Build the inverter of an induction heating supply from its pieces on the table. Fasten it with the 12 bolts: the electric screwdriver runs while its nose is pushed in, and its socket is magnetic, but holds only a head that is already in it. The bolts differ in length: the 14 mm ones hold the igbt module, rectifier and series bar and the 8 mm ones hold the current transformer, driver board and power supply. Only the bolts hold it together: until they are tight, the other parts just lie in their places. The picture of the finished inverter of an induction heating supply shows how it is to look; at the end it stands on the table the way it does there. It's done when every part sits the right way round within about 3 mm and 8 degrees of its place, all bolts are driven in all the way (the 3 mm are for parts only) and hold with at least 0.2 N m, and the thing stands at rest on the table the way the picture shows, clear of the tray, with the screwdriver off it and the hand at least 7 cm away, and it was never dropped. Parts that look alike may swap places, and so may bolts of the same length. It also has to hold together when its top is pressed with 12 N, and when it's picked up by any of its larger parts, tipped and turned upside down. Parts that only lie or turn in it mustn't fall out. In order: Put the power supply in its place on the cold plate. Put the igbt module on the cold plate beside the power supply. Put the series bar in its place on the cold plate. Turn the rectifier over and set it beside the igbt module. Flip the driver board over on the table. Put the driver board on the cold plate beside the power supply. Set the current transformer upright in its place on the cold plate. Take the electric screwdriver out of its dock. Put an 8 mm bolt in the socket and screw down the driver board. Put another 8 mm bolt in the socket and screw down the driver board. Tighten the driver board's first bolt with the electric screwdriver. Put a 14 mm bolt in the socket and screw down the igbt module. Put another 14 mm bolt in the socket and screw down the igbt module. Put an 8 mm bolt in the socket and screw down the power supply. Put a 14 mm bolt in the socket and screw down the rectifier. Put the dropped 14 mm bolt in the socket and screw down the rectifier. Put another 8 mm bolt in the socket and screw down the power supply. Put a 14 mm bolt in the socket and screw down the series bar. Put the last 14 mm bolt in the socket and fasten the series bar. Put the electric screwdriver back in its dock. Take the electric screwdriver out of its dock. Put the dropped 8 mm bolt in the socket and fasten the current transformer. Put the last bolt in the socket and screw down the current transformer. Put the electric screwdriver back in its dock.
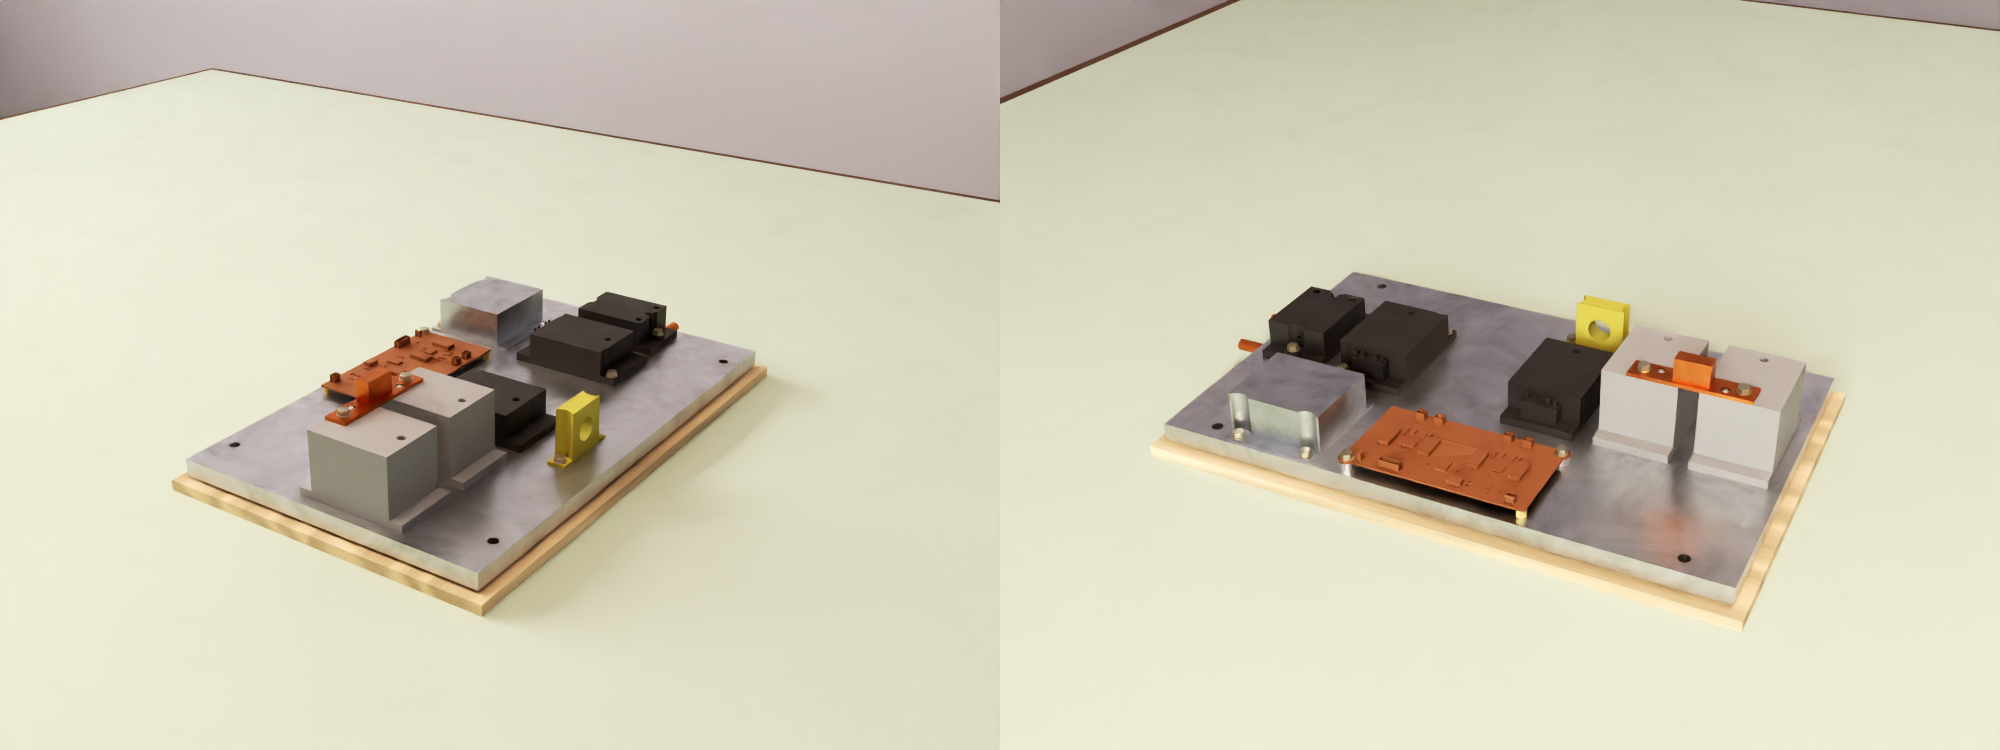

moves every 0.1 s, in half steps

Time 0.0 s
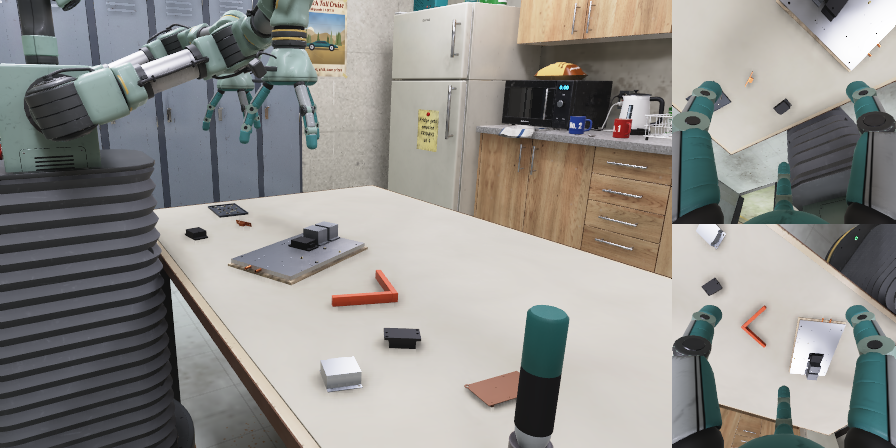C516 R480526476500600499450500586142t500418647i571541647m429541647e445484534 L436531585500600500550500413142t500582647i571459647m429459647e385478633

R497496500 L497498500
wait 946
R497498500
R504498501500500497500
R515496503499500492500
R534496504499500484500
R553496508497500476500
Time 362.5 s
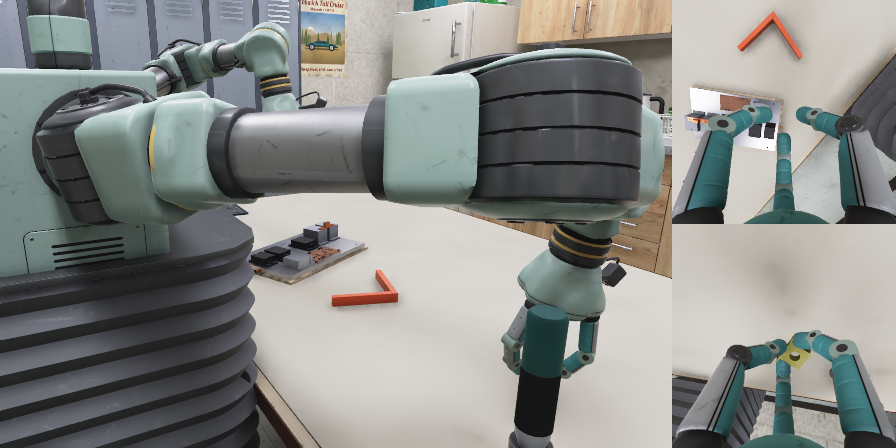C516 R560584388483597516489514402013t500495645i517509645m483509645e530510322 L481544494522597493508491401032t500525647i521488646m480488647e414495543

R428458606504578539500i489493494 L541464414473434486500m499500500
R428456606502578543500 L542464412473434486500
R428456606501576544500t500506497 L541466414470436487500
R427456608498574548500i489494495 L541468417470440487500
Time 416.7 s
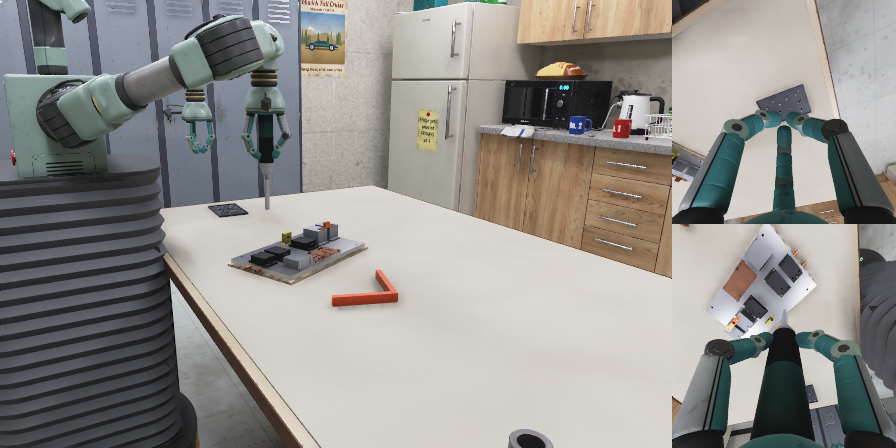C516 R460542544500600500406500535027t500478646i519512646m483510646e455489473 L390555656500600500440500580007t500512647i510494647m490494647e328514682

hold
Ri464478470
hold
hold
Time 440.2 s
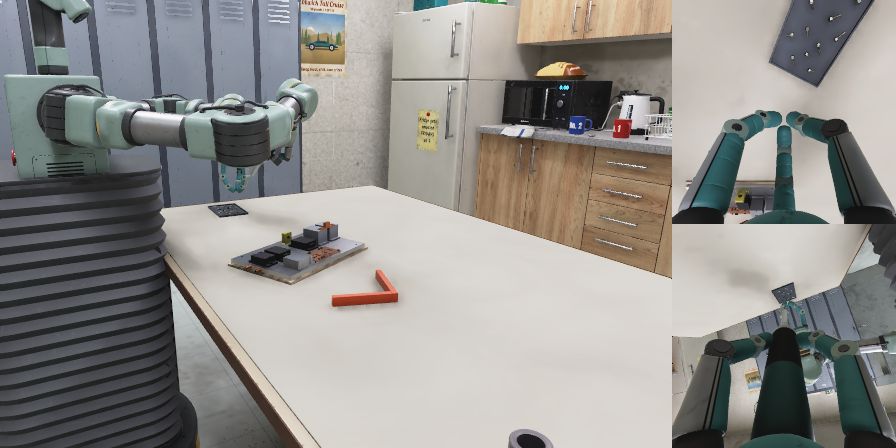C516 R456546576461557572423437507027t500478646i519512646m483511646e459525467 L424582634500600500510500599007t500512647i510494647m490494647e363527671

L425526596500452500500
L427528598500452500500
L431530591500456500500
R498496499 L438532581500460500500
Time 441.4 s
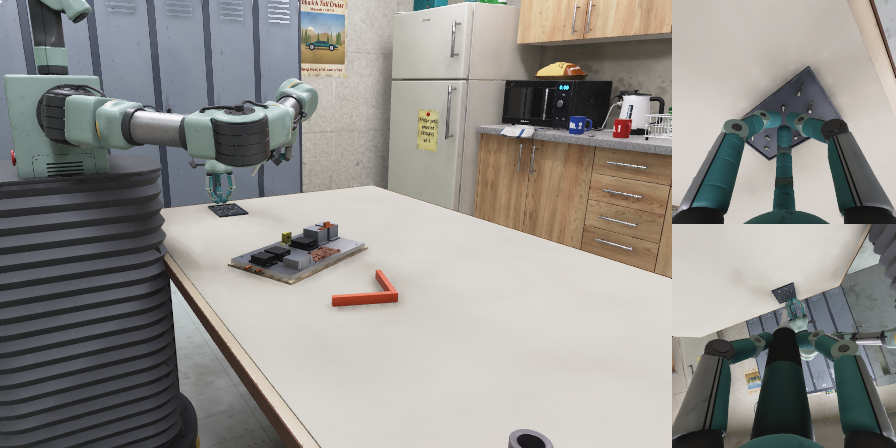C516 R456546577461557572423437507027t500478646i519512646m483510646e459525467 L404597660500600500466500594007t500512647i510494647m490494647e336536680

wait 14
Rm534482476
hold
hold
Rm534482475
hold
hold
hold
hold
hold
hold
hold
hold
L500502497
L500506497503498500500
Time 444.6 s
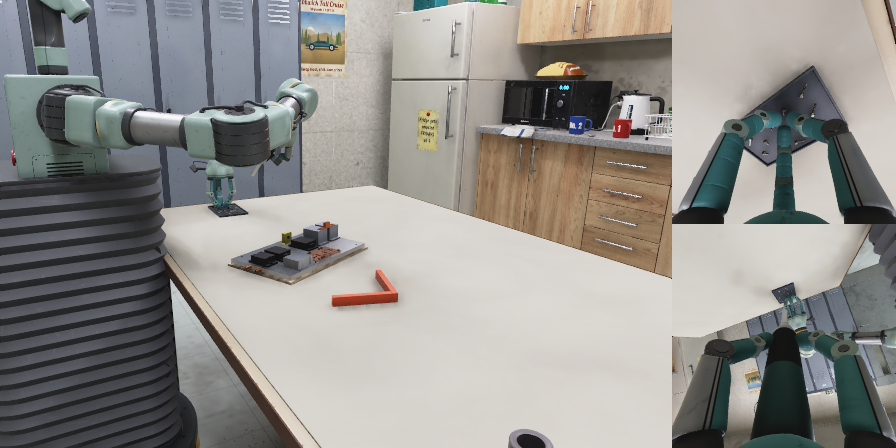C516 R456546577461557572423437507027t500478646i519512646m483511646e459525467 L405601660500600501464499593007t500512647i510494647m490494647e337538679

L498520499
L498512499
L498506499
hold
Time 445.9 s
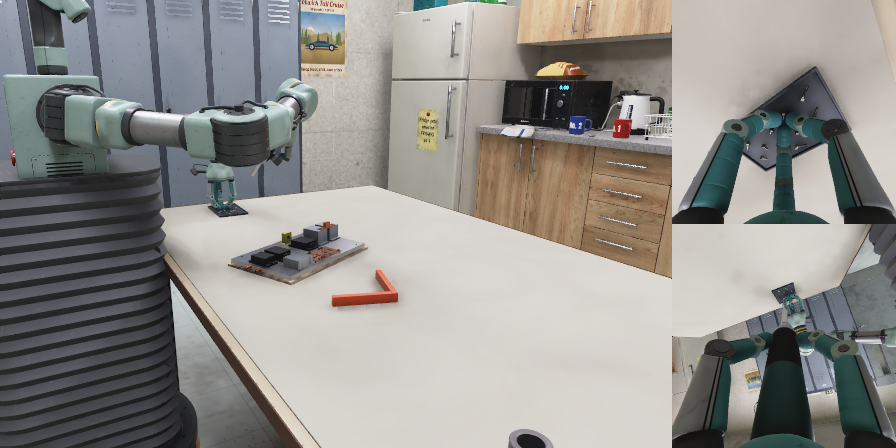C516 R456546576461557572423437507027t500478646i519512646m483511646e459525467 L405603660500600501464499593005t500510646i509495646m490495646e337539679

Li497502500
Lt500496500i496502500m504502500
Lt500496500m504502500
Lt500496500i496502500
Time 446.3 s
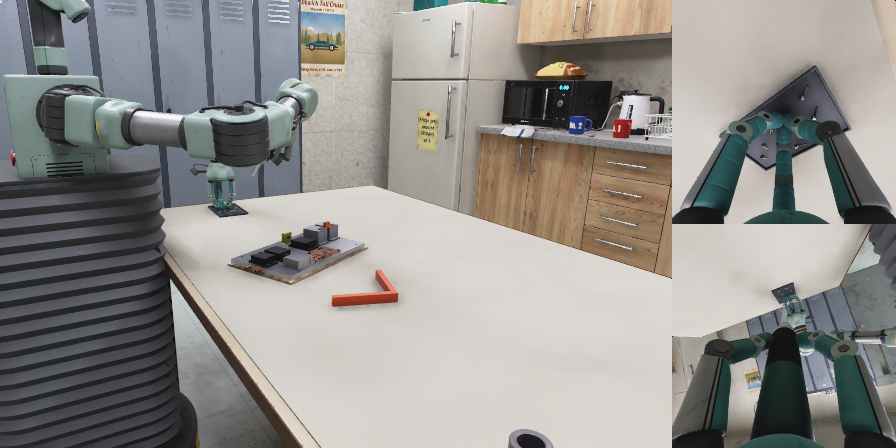C516 R456546576461557572423437507027t500478646i519512646m483511646e459525467 L405603660501600501464499593000t500507647i507496647m493496647e337539679

Lt500489494i486508491m514508491
Lt500477485i472516477m528516477
Lt500468475i463521461m537522461
L496498499t500470477i465520464m536521463
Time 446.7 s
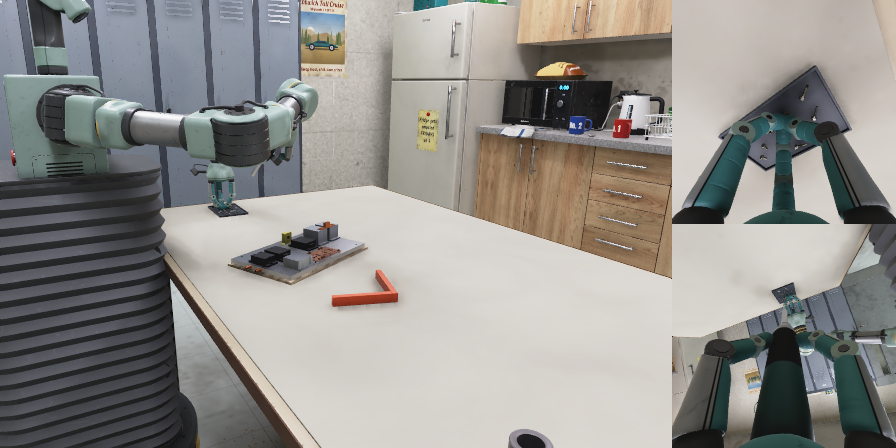C516 R456546577461557572423437507027t500478646i519512646m483511646e459525467 L405603660501600501464499593000t500504646i505499645m495496646e337539679

L496492499
L496482499
L497472498
L498468499
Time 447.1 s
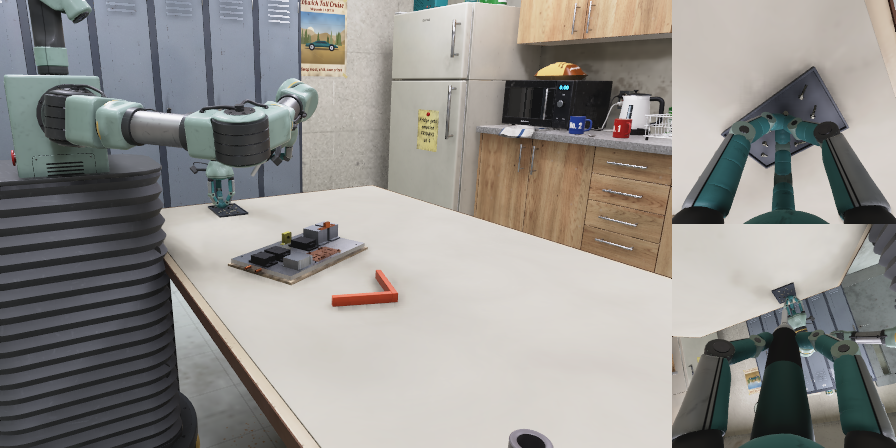C516 R456546577461557572423437507027t500478646i519512646m483511646e459525467 L405601660500600501463499593000t500504645i505499645m495495646e337538679

L498472499
L498482499
hold
hold
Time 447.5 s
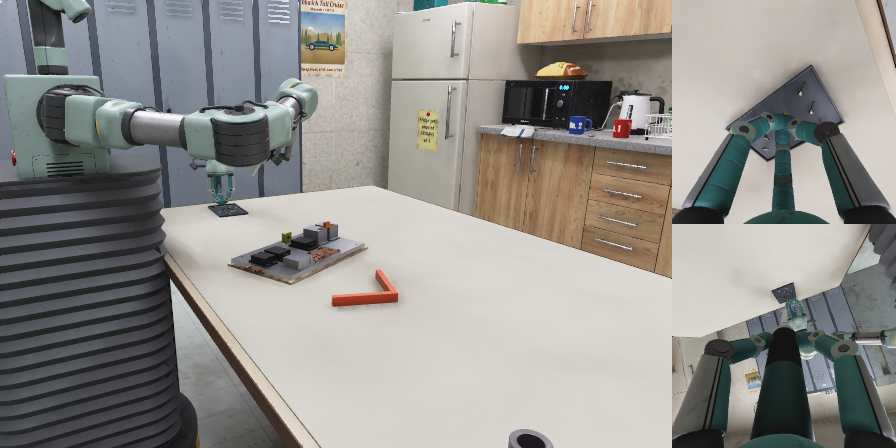C516 R456546577461557572423437507027t500478646i519512646m483511646e459525467 L405598660500600501463499593000t500504645i505499645m495495646e337537679

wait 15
Rm533482475
hold
hold
hold
hold
hold
hold
hold
hold
hold
hold
hold
hold
hold
hold
L498496499
L498490499
L498484499500502500500
R497496500498500499500 L499476494500508500500
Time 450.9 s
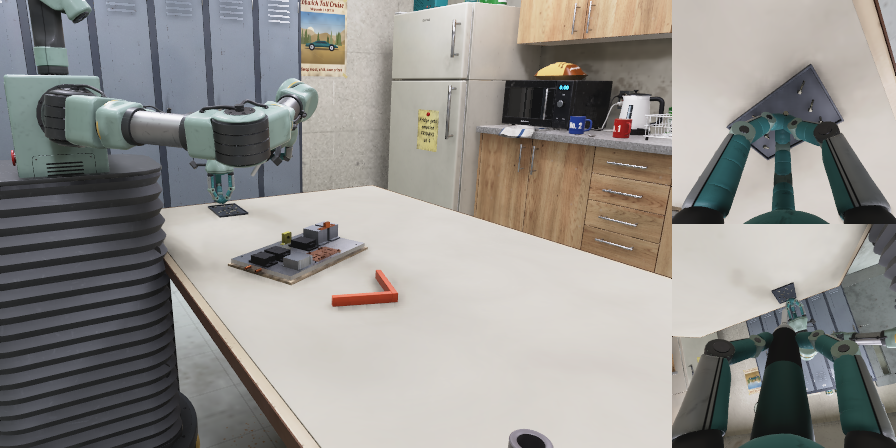C516 R456546577461557572423437507027t500478646i519512646m483510646e459525467 L405597660500600501464499593000t500504645i505499645m495495646e337536680

L501472491498516499500
R496496502497498498500 L506468485497530498500
R496496502498498496500 L511468478495546497500
R496496502496498495500 L515470472495562494500
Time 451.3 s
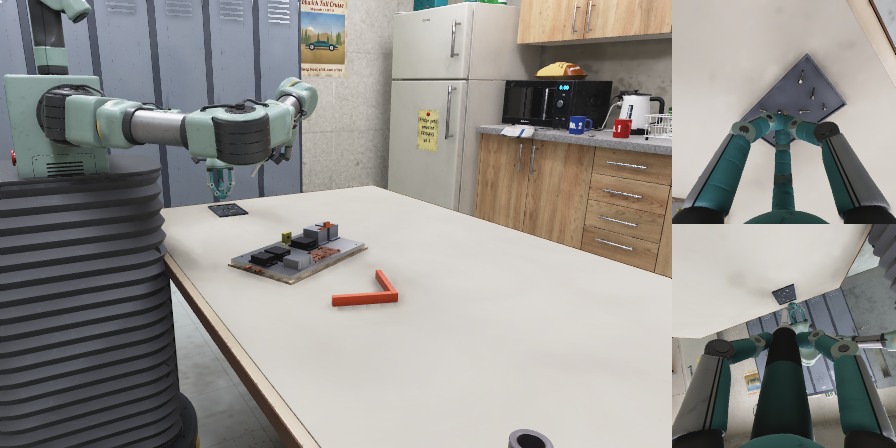C516 R455546577461558571422438508027t500478646i519512646m483510646e459524468 L406593658501600499481501598000t500504645i505499645m495495646e338534680

R496496502496498495500 L519478467493576493500
R494496501496498495500 L522482462492586490500
R493496503496498495500 L523486460492592487500
R494496505496498495500 L524488458493594485500
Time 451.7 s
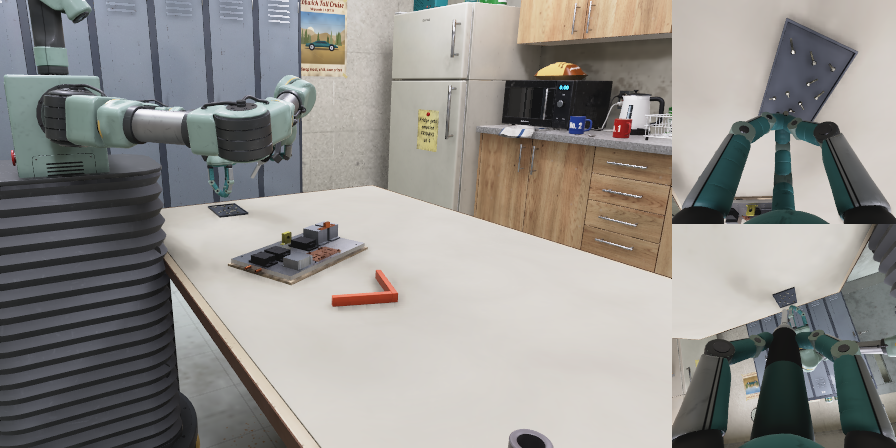C516 R455546577462561570420440508027t500478646i519512646m483510646e460523469 L410591653504600494521505598000t500504645i505499645m495495646e341531680

R494496505495498494500 L524488458494596484500
R494496505496496492500 L523488457494596484500
R494496505494496491500 L523488457495596482500
R494496505494496491500 L523488457497594480500
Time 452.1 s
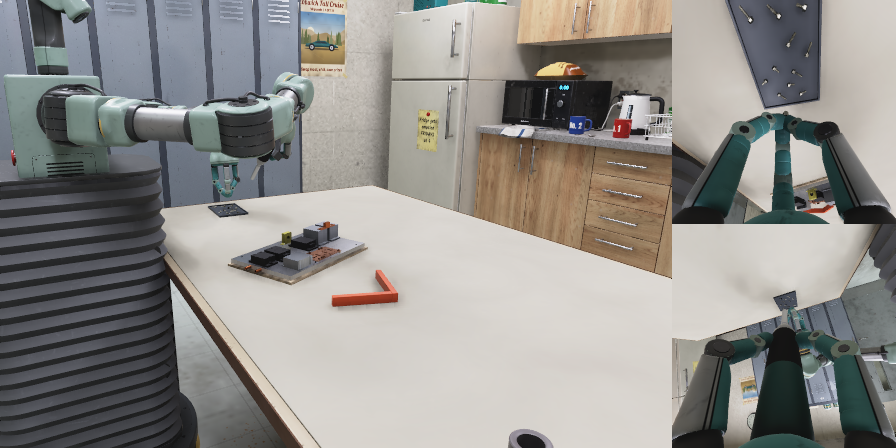C516 R454546579463564567418444508027t500478646i519512646m483510646e460522471 L414589645508599487572503569000t500504645i505499645m495495646e343530679

R494496505493496493500 L525488457498594479500
R493496507493496493500 L525488457497594476500
R493496507492496490500 L525488457498594474500
R493496507492496490500 L524488456500594473500
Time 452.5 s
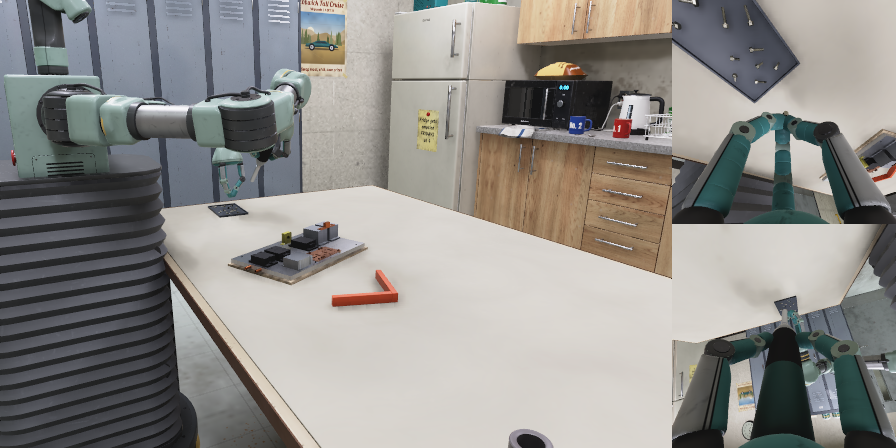C516 R454546580464568564415447508027t500478646i519512646m483510646e461520474 L418588639512597481595494531000t500504645i505499645m495495646e347529678

R493496507492496490500 L524490456502594472500
R493496507492496490500 L523490457502592472500
R491496509492496490500 L524490458502592470500
R493496507493496493500i463478467 L526488460503592468500
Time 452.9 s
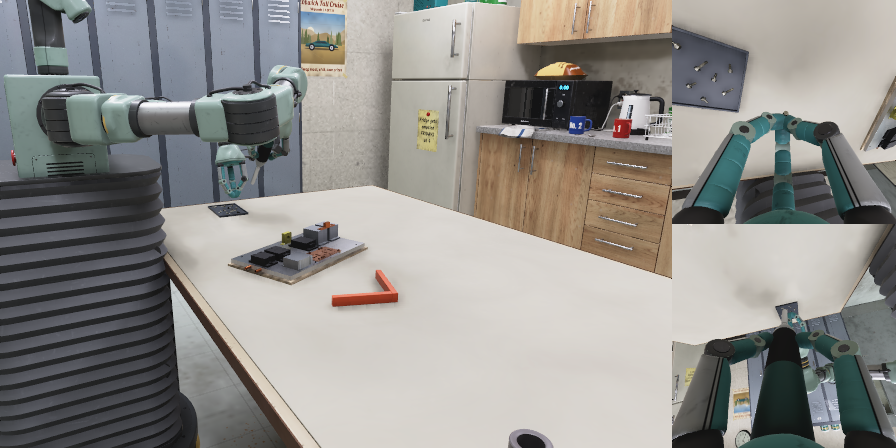C516 R453547581467573560412453509027t500478646i519512646m483511646e462517477 L423586631515595474594478474000t500504645i505499645m495495646e350529677

R493496507493496493500 L525488457504592466500
R493496507493496493500 L524488458505590465500
R493496507494496491500 L524488458505590465500
R494496505494498491500 L524488458506590463500
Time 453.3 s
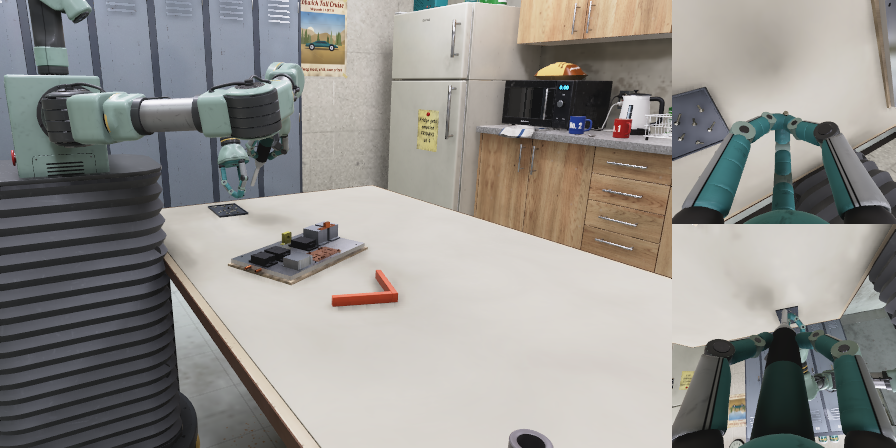C516 R452547582469576557410457508027t500478646i519512646m483511646e462515480 L428585625518593468565464433000t500504645i505499645m495495646e353529676

R494496505495498494500 L524488458508590461500
R494496505495498494500 L524488456509588460500
R495496507495496494500 L523488457510588458500
L523490457508586457500
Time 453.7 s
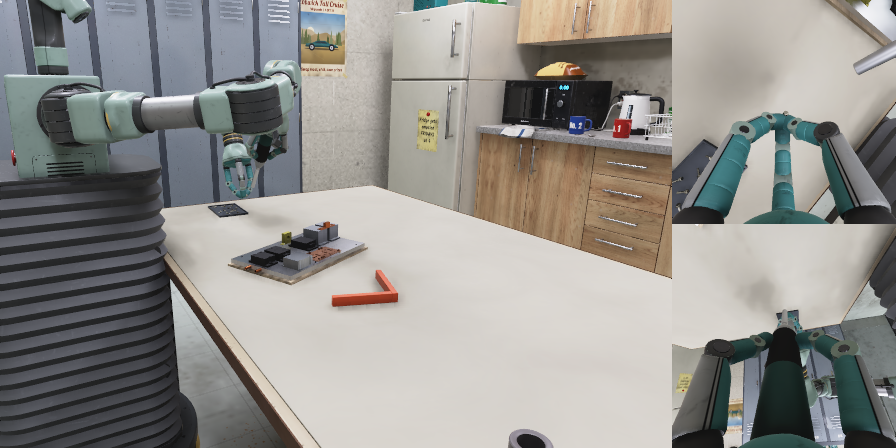C516 R452547583471579554408460508027t500478646i519512646m483511646e462513482 L432583618521590462517459410000t500504645i505499645m495495646e357529674

R495496504496498495500 L524490458509586455500
Ri463477467 L524490458509582455500
R494496501498498496500 L522488459510578458500
R494496501497498498500 L518490464509568462500
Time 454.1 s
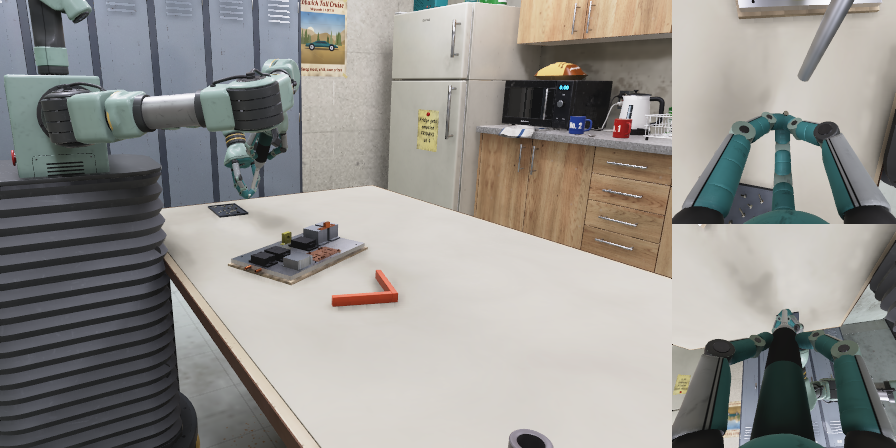C516 R452547584472580552408462508027t500478646i519512646m483511646e463512483 L436582611524587457467465412000t500504645i505499645m495495646e360529672

R494496501497498498500 L515492472509556467500
L511494481507540476500
L506494487504528483500
R497496500500500497500
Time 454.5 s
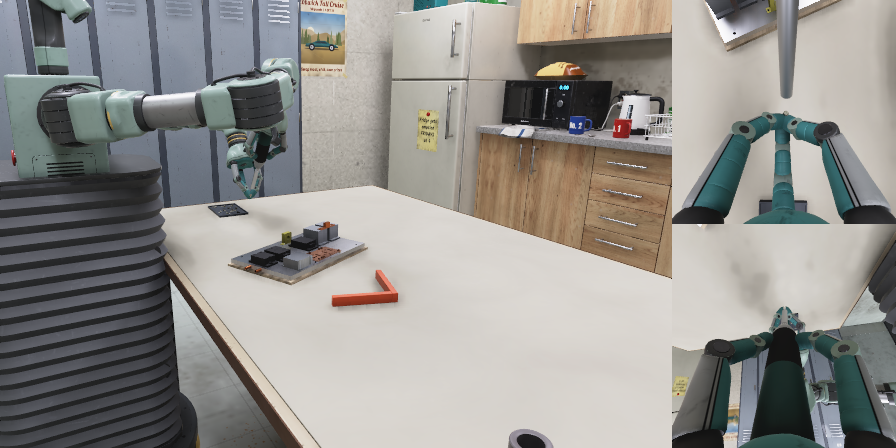C516 R451547584472581551407463508027t500478646i519512646m483511646e463511484 L438581608525585454444474421000t500504645i505499645m495495646e362530671

L501496496
hold
L497498498501500498500
L497498498
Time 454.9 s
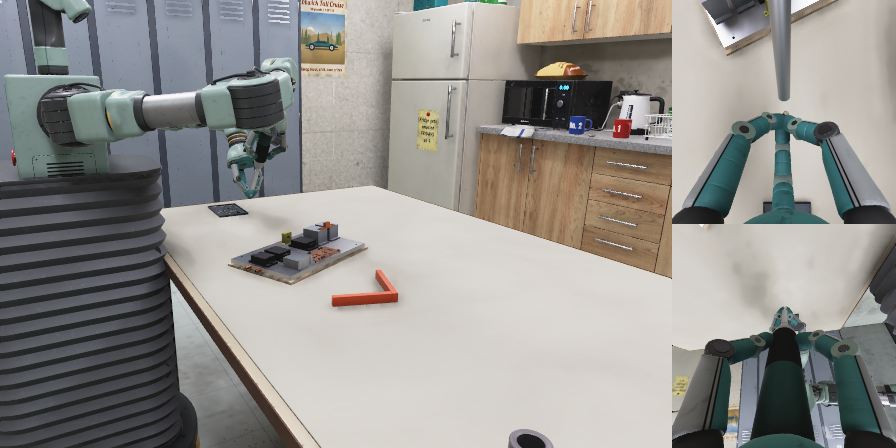C516 R451547584473582551407464508027t500478646i519512646m483511646e463511484 L438581608525585454442475422000t500504645i505499645m495495646e363530671

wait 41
Rm533482476
hold
hold
hold
hold
hold
hold
L500492497
L502486494
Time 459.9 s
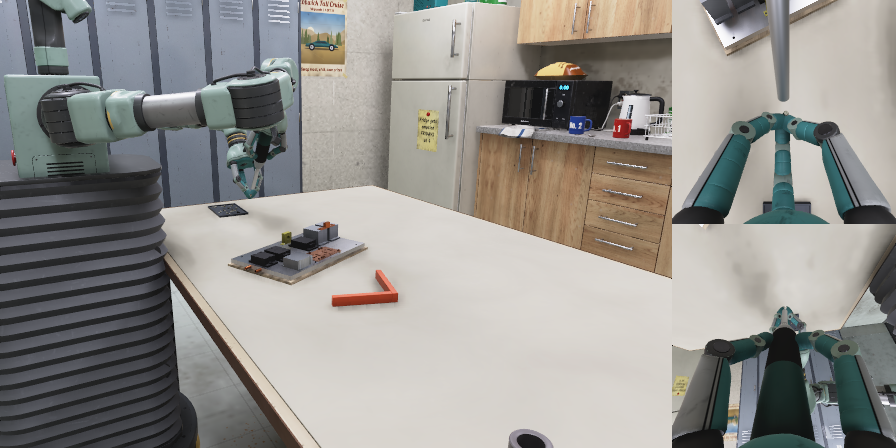C516 R451547584473581551407464508027t500478646i519512646m483511646e463511484 L438581607526585454442476422000t500504645i505499645m495495646e363530671

L505478489
L506474487
L506474487
L505480489
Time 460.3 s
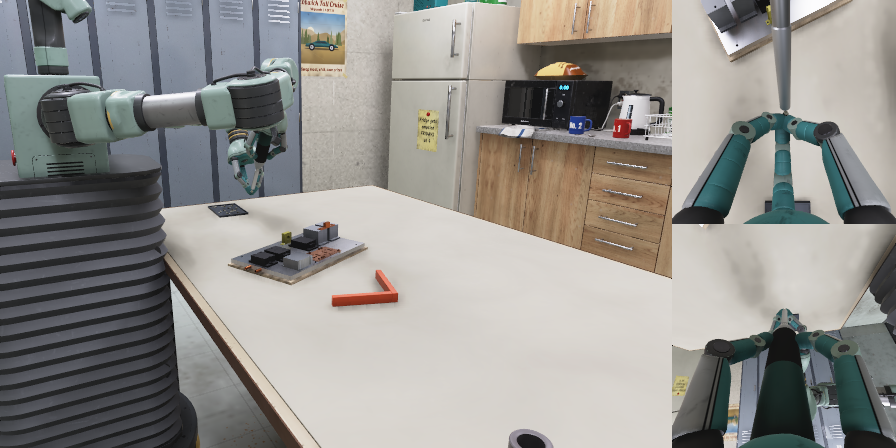C516 R451547584473581551407464508027t500478646i519512646m483511646e463511484 L440577606526585454442476422000t500504645i505499645m495495646e364528670

L503484492
hold
hold
hold
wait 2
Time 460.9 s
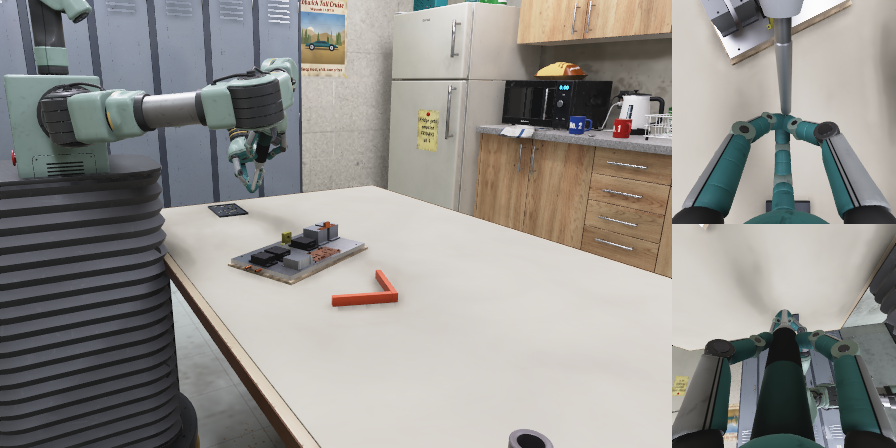C516 R451547584473581551407464508027t500478646i519512646m483511646e463511484 L440576605526585454442476422000t500504645i505499645m495495646e365527670

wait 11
L497496498
hold
L498494496
hold
L500494497
hold
hold
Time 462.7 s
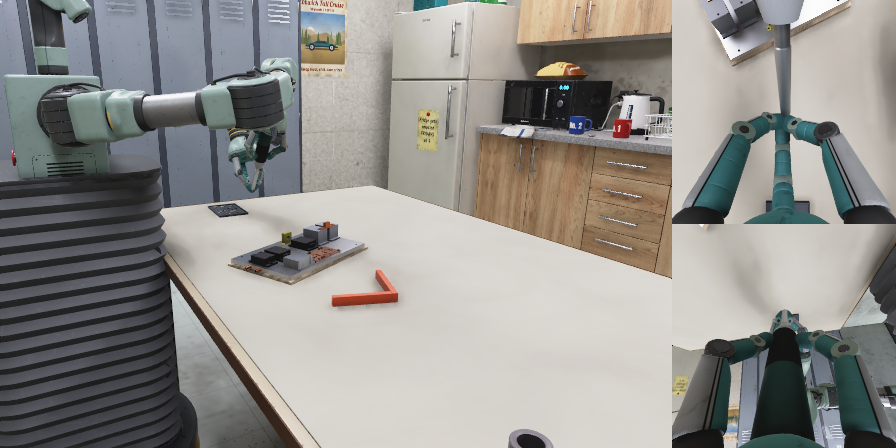C516 R451547584473581551407464508027t500478646i519512646m483511646e463511484 L440576605526585454442476422000t500504645i505499645m495495646e366527670

L498496499
hold
L497494500
L496496499
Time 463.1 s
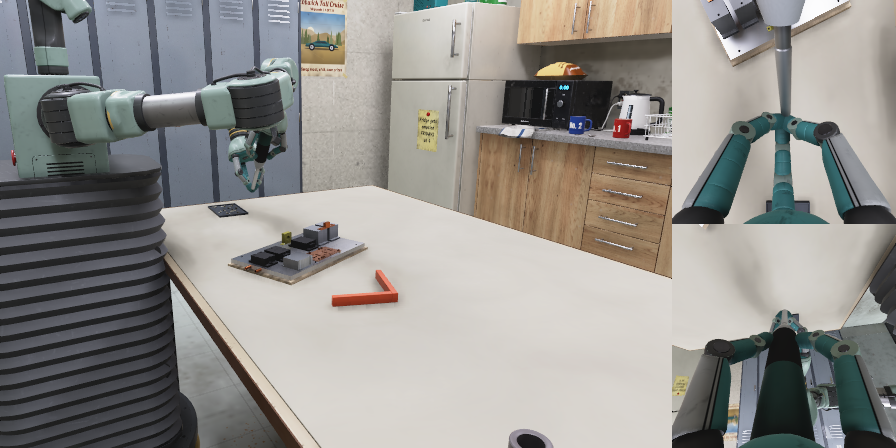C516 R451547584473581551407464508027t500478646i519512646m483511646e463511484 L440575605526585454442476422000t500504645i505499645m495495646e366526670

hold
L497498498
L498498496
L500498497
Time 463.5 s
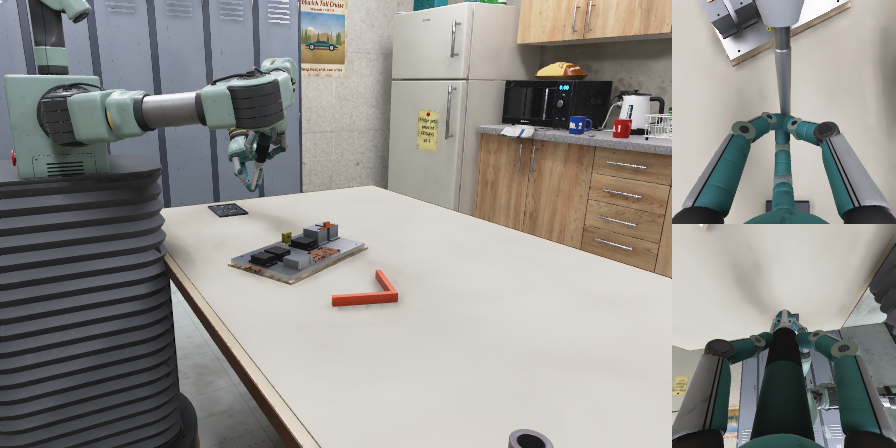C516 R451547584472581551407464508027t500478646i519512646m483511646e463511484 L440575604526585454442476422000t500504645i505499645m495495646e366526670

L501498498
hold
L499496502
hold
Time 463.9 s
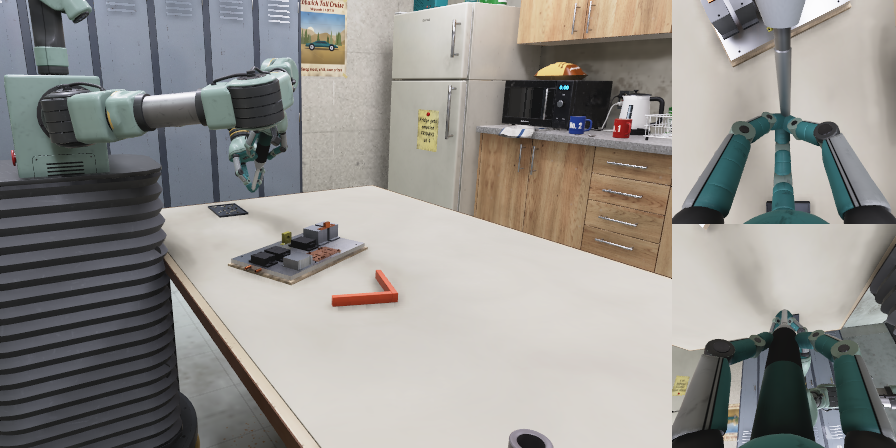C516 R451547584473582551407464508027t500478646i519512646m483510646e463511484 L441575604526585454442476422000t500504645i505499645m496495646e366526669

L494494501
hold
L494496498
L495498497
